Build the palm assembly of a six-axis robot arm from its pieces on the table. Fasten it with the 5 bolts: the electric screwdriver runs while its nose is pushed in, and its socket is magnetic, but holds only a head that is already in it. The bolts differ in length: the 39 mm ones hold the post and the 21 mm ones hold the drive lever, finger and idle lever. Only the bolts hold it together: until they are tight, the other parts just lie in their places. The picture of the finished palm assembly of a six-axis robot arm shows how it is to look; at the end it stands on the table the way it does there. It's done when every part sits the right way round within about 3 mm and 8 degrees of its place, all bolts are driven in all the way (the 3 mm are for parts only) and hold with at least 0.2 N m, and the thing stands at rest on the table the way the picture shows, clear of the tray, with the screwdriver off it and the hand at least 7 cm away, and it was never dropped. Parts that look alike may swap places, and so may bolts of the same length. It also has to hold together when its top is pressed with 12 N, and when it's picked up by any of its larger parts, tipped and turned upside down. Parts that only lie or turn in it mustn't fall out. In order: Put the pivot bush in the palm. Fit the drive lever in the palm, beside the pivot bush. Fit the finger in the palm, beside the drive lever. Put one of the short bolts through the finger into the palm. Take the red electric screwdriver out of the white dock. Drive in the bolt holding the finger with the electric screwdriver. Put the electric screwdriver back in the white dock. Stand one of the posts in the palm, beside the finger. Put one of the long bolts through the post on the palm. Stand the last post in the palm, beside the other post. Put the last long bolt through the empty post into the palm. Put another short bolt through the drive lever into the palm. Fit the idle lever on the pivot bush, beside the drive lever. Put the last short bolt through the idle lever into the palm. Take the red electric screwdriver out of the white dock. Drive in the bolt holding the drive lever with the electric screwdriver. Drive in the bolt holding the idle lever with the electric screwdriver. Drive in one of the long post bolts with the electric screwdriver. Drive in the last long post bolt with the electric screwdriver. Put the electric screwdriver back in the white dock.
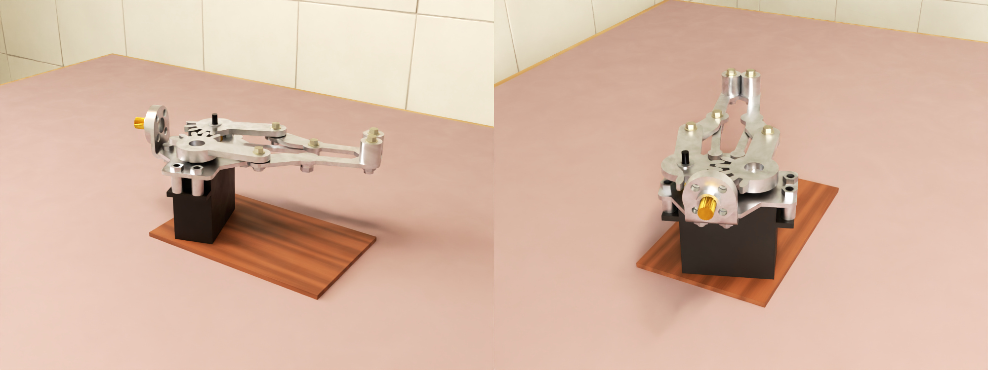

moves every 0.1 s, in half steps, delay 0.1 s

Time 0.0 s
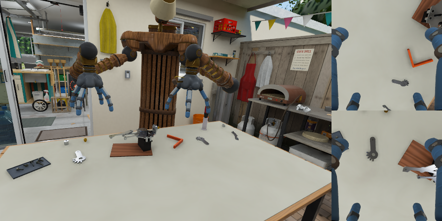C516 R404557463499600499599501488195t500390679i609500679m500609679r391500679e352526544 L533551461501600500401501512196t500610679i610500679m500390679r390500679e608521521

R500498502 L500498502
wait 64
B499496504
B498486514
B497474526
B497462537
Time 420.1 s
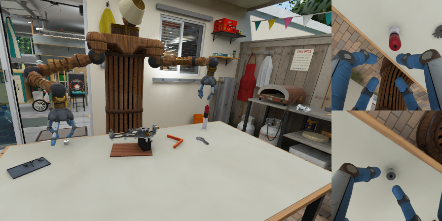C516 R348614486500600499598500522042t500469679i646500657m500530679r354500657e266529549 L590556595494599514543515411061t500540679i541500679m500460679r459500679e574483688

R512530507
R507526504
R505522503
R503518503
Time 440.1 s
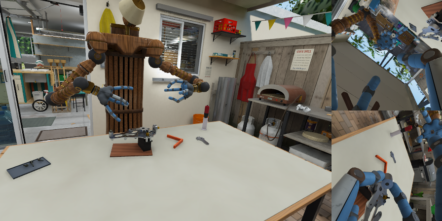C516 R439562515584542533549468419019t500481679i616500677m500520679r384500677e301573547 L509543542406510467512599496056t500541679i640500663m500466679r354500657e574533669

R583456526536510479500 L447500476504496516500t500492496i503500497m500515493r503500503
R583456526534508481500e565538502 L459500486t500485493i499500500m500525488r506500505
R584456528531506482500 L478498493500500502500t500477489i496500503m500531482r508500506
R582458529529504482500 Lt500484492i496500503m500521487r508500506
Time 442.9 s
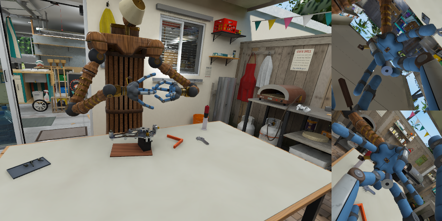C516 R481542529593502537537500407019t500481679i616500677m500520679r384500677e333589546 L488542531407498464498600500042t500531679i646500657m500470678r354500657e569548660

L489498499
hold
Rm500488494 L496498501
Lt500499500m500501500
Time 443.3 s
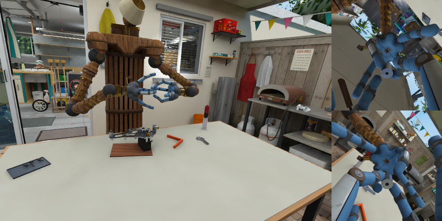C516 R481542529593502537537500407019t500481679i616500677m499520679r384500677e333589546 L486542531407498464498600500042t500531679i646500657m500470678r354500657e569548659

Rm501488494 Lt500495500m500504500
hold
Lt500495500m500504500
Lt500495500m500504500
Rm500488494 Lt500495500m500504500
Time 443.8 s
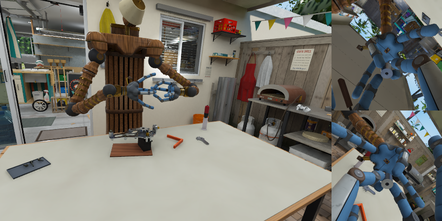C516 R481542529593502537537500407019t500481679i616500677m500520679r384500677e333589546 L486542531407498464498600500032t500525679i646500657m500474678r354500657e569548659

Lt500495500m500504500
Lt500495500m500504500
Lt500500499m500504500
Rm499488494 Lt500501500m500505500
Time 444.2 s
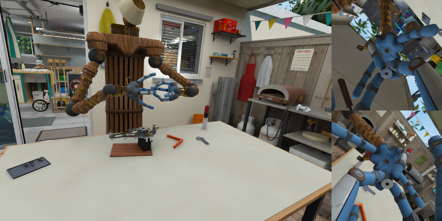C516 R481542529593502537537500407019t500481679i616500677m501520679r384500677e333589546 L486542531407498464498600500023t500520679i646500657m500478679r354500657e569548659

Lt500497499i499500501m500502499r500500501
Lt500492497i496500503m500505496r503500503
Lt500489495i493500506m500509494r507500506
Li492500506m500511494r508500506
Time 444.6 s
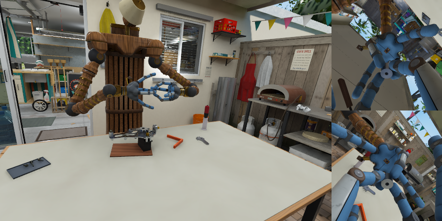C516 R481542529593502537537500407019t500481679i616500677m500520679r384500677e333589546 L486542531407498464498600500021t500520679i643500660m500479678r355500659e569548659

Li492500506r508500506
Lt500492496i492500506r508500506
Li492500505r508500505
Li492500505r508500505
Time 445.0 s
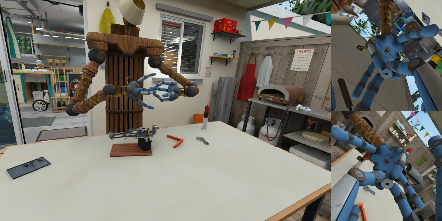C516 R481542529593502537537500407019t500481679i616500677m500520679r384500677e333589546 L486542531407498464498600500020t500519679i634500667m500480678r366500666e569548659

Li492500505r508500505
Li492500505r508500505
Li491500505r508500505
Li491500504r509500504
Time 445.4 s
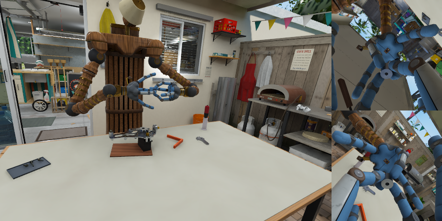C516 R481542529593502537537500407019t500481679i616500677m500520679r384500677e333589546 L486542531407498464498600500020t500519679i624500673m500480678r375500673e569548659

Li493500503r508500504
hold
hold
hold
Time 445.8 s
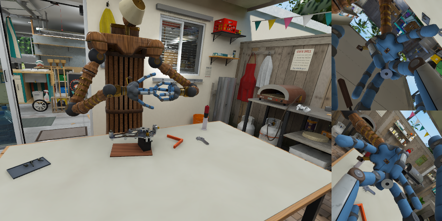C516 R481542529593502537537500407019t500481679i616500677m500520679r384500677e333589546 L486542531407498464498600500020t500519679i616500676m500480678r384500677e569548659

hold
hold
hold
hold
hold
hold
hold
hold
hold
hold
hold
hold
hold
hold
hold
hold
hold
hold
hold
Lm501510495
Rm498488494
hold
Lm500510495
hold
hold
hold
hold
hold
Rm499488494
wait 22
Rt500506498m499491496
Rt500502499m500497499
Rt500499500m500501500
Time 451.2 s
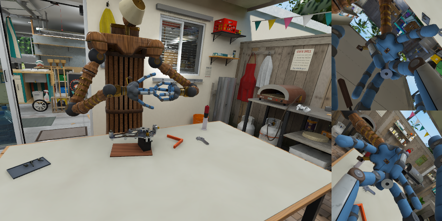C516 R481542529593502537537500407020t500480679i616500677m500520679r384500677e333589546 L486542531407498464498600500020t500519679i616500677m500480678r385500677e569548659

Rm500501500
Rt500498499m500502499
Rt500498499m500502499
Rt500494500i507500496m500506500r493500496
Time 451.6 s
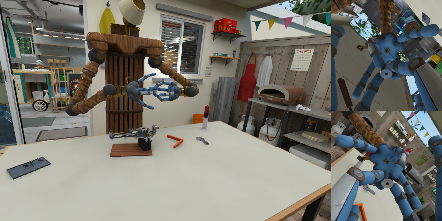C516 R481542529593502537537500407023t500479679i616500677m501522679r384500677e333589546 L486542531407498464498600500020t500519679i616500677m500479678r385500677e569548659

Rt500493500i517500491m500507500r483500491
Rt500494500i520500488r480500488
Rt500497500i516500489r484500489
Ri514500490r486500490
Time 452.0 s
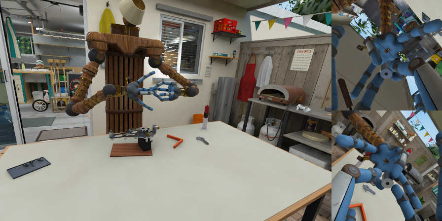C516 R481542529593502537537500407037t500471679i630500670m500528678r370500670e333589546 L486542531407498464498600500020t500519679i616500677m500479678r385500677e569548659

Ri510500492r490500492
Ri507500495r493500495
Ri503500497r497500497
R494500501
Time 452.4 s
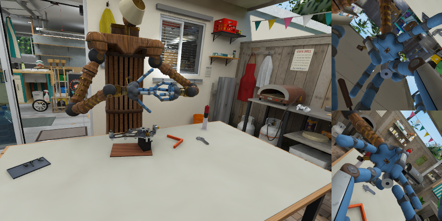C516 R481542529593502537537500407039t500470679i643500660m501529678r357500660e333589546 L486542531407498464498600500020t500519679i616500677m500479678r385500677e569548659

R480500495i501500499r499500499
R464498488 L500498502
R455490485 L514498507
R448480482 L525502508501500498500e504490507
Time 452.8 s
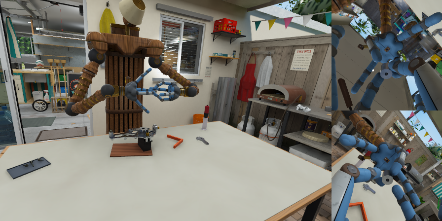C516 R477542527593502536536500407039t500470679i646500657m500529678r354500657e331589548 L486542531407498464498600500020t500519679i616500677m500479678r385500677e569548659

R437478473498500507500 L518516489504500491500
R424480461495500512500e442460467 L501528465508500483500m499510495e534456456
R414488456494498516500 L470532446514500474500
R410498453493498520500 L448532435516500467500
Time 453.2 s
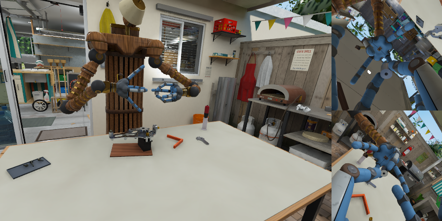C516 R464538521593507536536500407039t500470679i646500657m501529678r354500657e321584545 L490546528407505464504600504020t500519679i616500677m500479678r385500677e573543656

R410500455490498525500 L438530433517498463500m500510495
R410500455490500525500e428430460 L436530434520498458500e542386366
R411500457490500527500 L434530434519498454500e522394350
R411500457489498530500 L433528432519496454500e501402341
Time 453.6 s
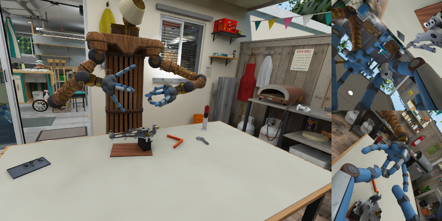C516 R444539510590525535536500407039t500470679i646500657m501529678r354500657e306572539 L478554513412535467531594518020t500519679i616500677m500479678r385500677e584522630

R415500458489498530500 L436526434519494454500e484410339
R419502459488500528500 L439528437519494454500e464428340
R422500460489500530500 L441526439520496456500t500492496e446450343
R422500462489498530500 L444524440518496456500e431472348
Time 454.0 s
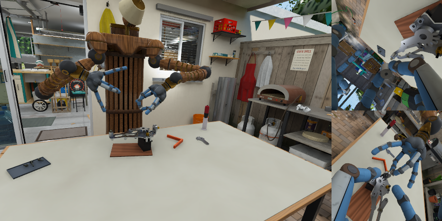C516 R428540501583545533536501407039t500470679i646500657m500529678r354500657e292555533 L467562500427563473556577530020t500519679i616500677m500479678r385500677e581505596

R426502461489498530500 L444526440516494457500e416494354
R426498461489500530500 L442526441516494457500e401506360
R427498463489500530500 L442528442516496459500e388504367
R427500463489500530500 L442528442514496459500e380490376
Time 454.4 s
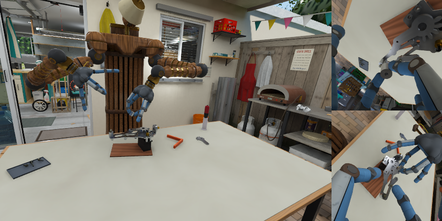C516 R408541491570566528536501407039t500470679i646500657m500529678r354500657e283538529 L454570484455588484577547542020t500519678i616500677m500479678r385500677e563502564

R429502464487500532500 L444528442513496462500e373498388
R429500462487500532500 L444528442512496464500
R427498463489500532500 L444530442510496467500
R422500460487500532500 L447530447509496469500
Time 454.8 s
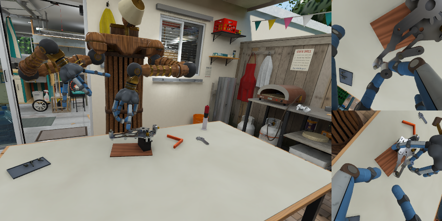C516 R391542481553582521536501407039t500470679i646500657m501529678r354500657e277523527 L442577471481598494586519548020t500518678i616500677m500479678r385500677e536501540

R419500459487500532500e486434495 L456530456506496476500
R417500457487500532500 L470530470502498485500
R417502459487500532500 L486530487
R419504459489500530500e490452501 L500520498
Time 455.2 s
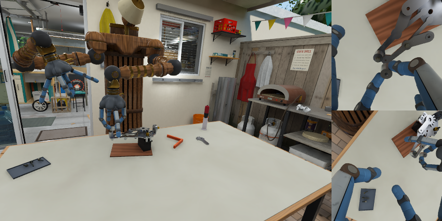C516 R372543471532594513536501407039t500470679i646500657m500529678r354500657e274510526 L432584461499600501587501550020t500518678i616500677m500479678r385500677e512500528

R419504459488500528500 L502506501
R417502457488500528500e486428510
R415502458490500525500e488420509
R422502460491502521500 L501498504
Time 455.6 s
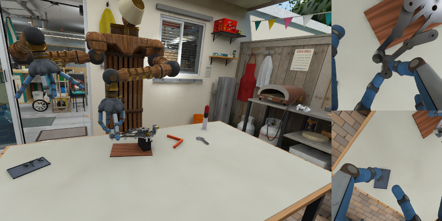C516 R355544462515599506536501407039t500470679i646500657m501529678r354500657e271498528 L432586460499600500587501550020t500518678i616500677m500479678r385500677e511501527

R432504466494502516500e497480503 Lm501510495
R448500474495500512500
R463500483 Lm500510495
R482500492
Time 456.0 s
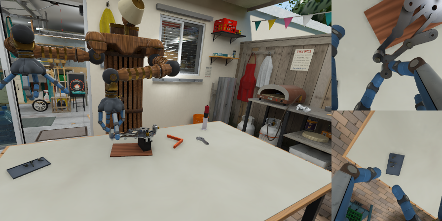C516 R337545452500600501536501407039t500470679i646500657m500529678r354500657e269490530 L432586460499600500587501550020t500518678i616500677m500479678r385500677e511501527

R494498500
hold
hold
R503498503
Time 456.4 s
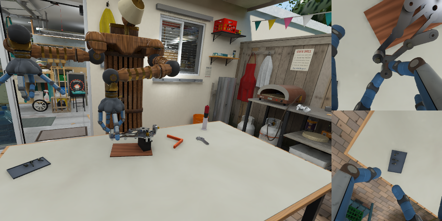C516 R334545450499600500536500407039t500470679i646500657m500529678r354500657e268490531 L432586460499600500587501550020t500518678i616500677m500479678r385500677e511501527

hold
hold
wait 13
Lm499510495
hold
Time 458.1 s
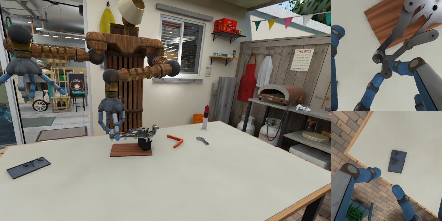C516 R334545450499600500536500407039t500470679i646500657m501529678r354500657e268490531 L432586460499600500587501550020t500518678i616500677m500479678r385500677e511501527

hold
Lm500510495
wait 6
L500500502
L502502501501500498500
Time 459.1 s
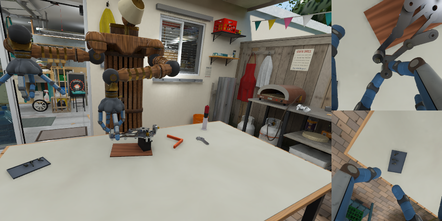C516 R334545450499600500536500407039t500470679i646500657m501529678r354500657e268490531 L432586460499600500587501550020t500518678i616500677m500479678r385500677e511501527

L502504501501500496500
L500504502
L501506504
L503510503
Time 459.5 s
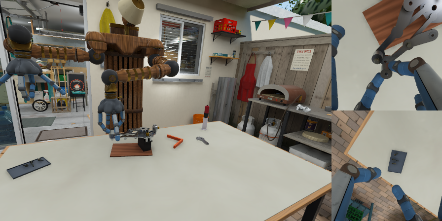C516 R334545450499600500536500407039t500470679i646500657m501529678r354500657e268490531 L432588460501600500587499550020t500518678i616500677m500479678r385500677e509501527

L503514503
L501514504
L499512504
L501510504
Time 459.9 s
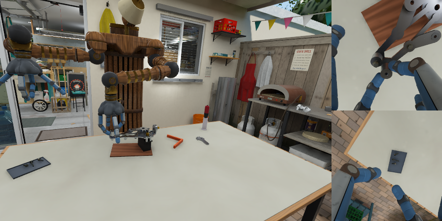C516 R334545451499600500536500407039t500470679i646500657m501529678r354500657e268490531 L432591460501600500587499550020t500518678i616500677m500479678r385500677e509503527

L501508504
L501506504
L501506504t500495497m500506497
L501504504t500499500m500501500
